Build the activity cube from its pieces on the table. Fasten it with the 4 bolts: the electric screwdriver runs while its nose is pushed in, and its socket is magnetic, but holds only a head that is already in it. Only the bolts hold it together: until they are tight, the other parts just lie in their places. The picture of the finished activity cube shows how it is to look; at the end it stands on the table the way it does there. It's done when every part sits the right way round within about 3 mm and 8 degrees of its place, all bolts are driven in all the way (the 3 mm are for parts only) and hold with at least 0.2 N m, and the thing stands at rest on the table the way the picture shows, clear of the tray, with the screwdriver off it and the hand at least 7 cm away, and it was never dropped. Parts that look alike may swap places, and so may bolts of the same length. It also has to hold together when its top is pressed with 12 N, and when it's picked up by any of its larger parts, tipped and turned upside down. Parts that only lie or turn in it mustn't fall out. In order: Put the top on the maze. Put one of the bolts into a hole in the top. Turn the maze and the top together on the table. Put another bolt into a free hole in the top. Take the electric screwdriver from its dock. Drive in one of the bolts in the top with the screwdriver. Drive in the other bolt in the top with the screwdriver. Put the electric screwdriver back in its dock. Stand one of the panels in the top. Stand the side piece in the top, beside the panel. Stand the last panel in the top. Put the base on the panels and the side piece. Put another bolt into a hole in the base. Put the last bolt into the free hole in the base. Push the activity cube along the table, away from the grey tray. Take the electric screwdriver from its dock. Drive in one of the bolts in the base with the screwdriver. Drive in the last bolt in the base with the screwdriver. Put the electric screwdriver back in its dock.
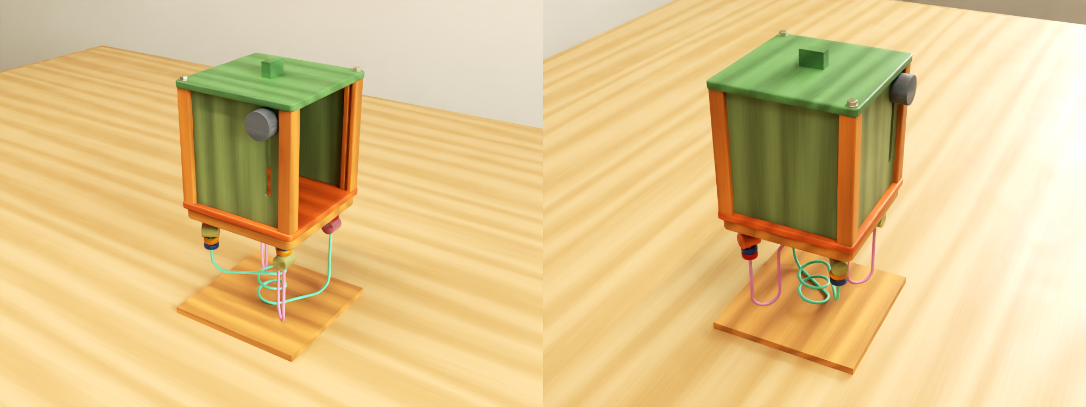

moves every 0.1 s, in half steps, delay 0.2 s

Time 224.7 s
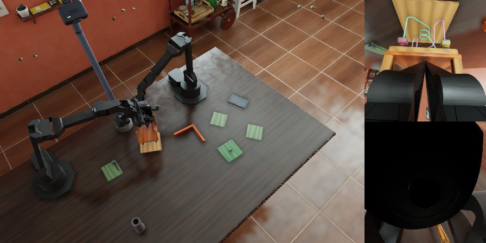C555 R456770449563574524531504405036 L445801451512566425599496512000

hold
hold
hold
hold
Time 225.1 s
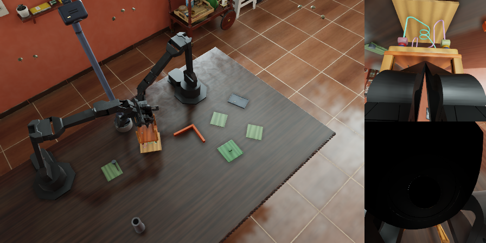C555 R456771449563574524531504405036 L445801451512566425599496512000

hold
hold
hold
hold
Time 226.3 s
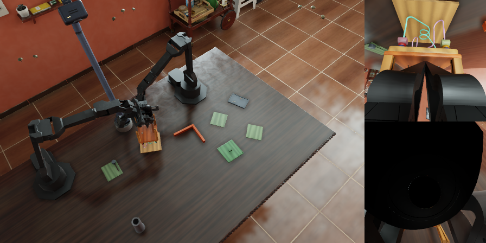C555 R456771449563574524531504405036 L445801451512565425599496512000

hold
hold
hold
hold
hold
hold
hold
hold
hold
hold
hold
hold
hold
hold
hold
hold
hold
hold
R490528497
R486530499497500510500
R484532500
hold
hold
hold
hold
R484532500496500512500
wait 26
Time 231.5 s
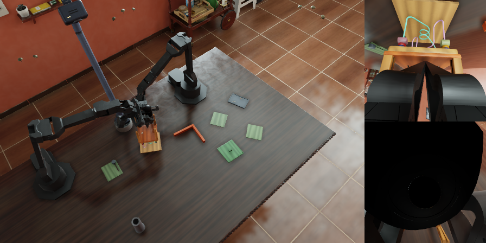C555 R456771449563574524531504405036 L445801451512565425599496512000

hold
hold
hold
hold
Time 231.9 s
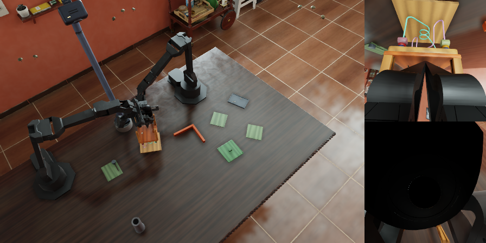C555 R456771449563574524531504405036 L445801451512565425599496512000

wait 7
R484534500
R483540499494500513500
R482544501
hold
hold
hold
hold
hold
hold
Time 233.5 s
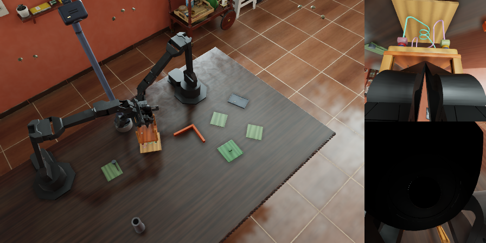C555 R456771449563574523531504405036 L445801451512565425599496512000

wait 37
R486542502
R493532505497500510500
R499520507497500507500
R501508508499500504500
R501494511502500501500
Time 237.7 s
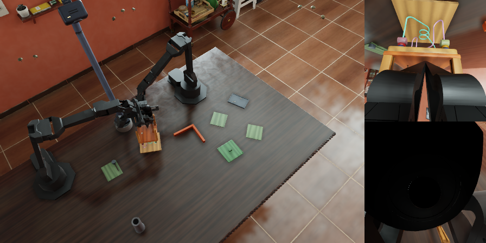C555 R456771449563574523530504405036 L445801451512565425599496512000

R503482513503500497500
R506468512504498495500
R506458512505498491500
R506448515506498489500
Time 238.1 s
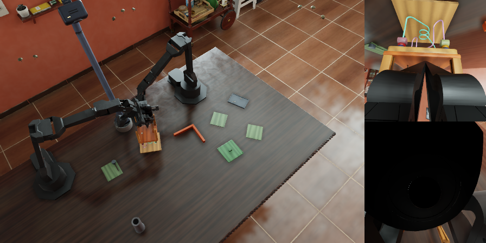C555 R456770449562575523530504405036 L445801451512565425599496512000

R507446513
R506440512
R504430511
R502420510
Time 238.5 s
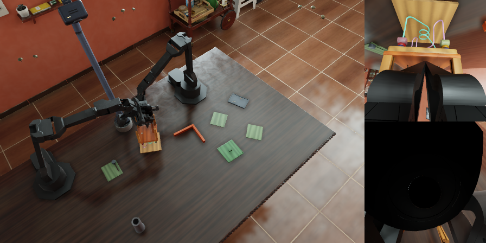C555 R456770449562575523530504405036 L445801451512565425599496512000

R505412507
R503418500
R496428492
R491438485
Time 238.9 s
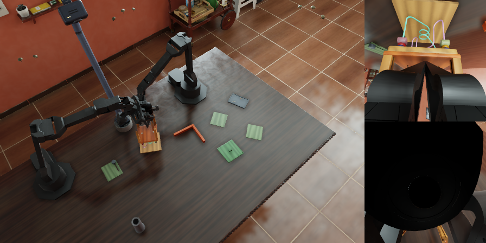C555 R456765449562575524531504405036 L445801451512565425599496512000

R493442484
R494440482
hold
hold
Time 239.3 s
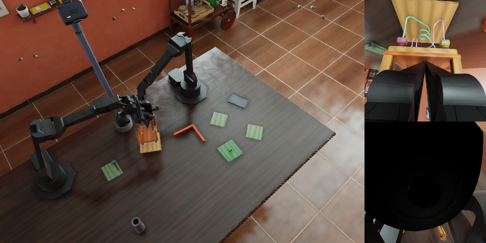C555 R456765449562575524531504405036 L445801451512565425599496512000

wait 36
R493442492
R495446493
R495452496
R494454501
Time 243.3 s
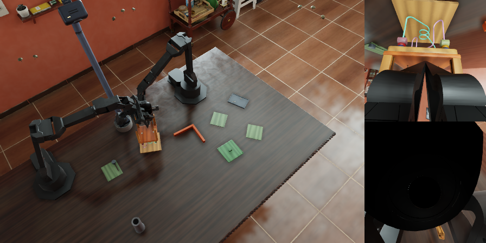C555 R456765448562575524531505405036 L445801451512565425599496512000

R493456505
R493458505
R492458507
R491456505
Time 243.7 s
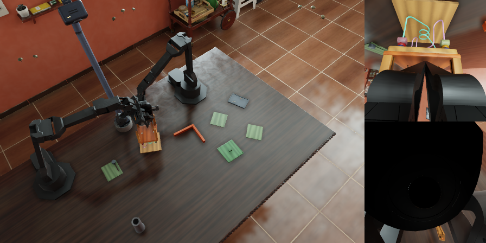C555 R456766448562575523530504405036 L445801451512565425599496512000

hold
R492446504
hold
hold
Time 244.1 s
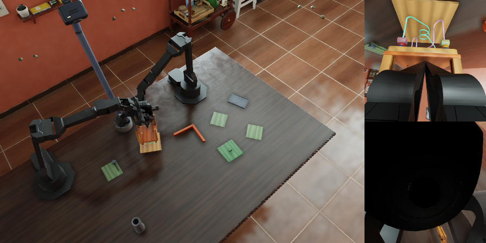C555 R456768448561575523531504405036 L445801451512565425599496512000

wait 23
R493444505
hold
R493446505
hold
R491448505
hold
R491448505
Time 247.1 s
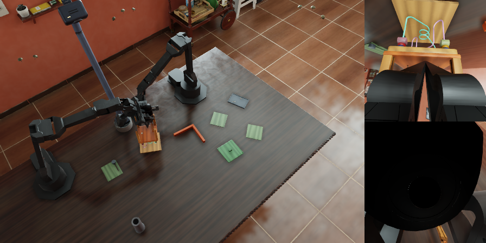C555 R456769449562575523531504405036 L445801451512565425599496512000

R492450501
R491456498505500491500
R494464495
R495472493502500494500
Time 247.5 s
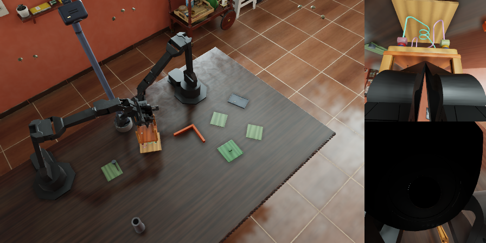C555 R456769449562575523531504405036 L445801451512565425599496512000

R495482493501500496500
R493490492501500498500
R492498494500500500500
R492504494499500502500
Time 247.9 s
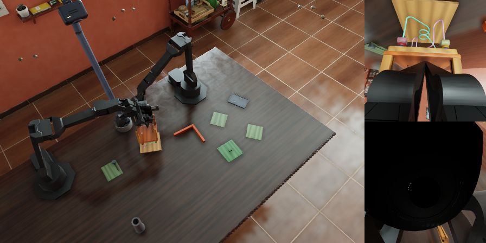C555 R456770449562575523531504405036 L445801451512565425599496512000

R492512494497500503500
R489518494498500506500
R489520494
hold
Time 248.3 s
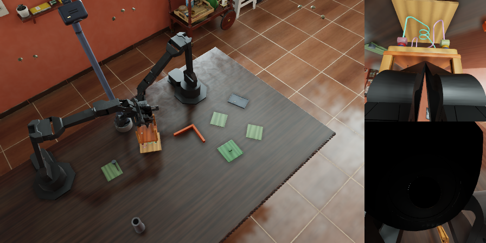C555 R455770449562575524531504405036 L445801451512565425599496512000

hold
R492522494
hold
R493524492
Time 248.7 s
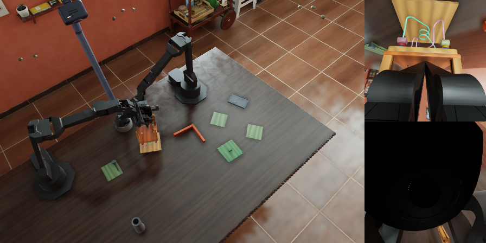C555 R455770449562575524531505405036 L445801451512565425599496512000

hold
hold
hold
hold
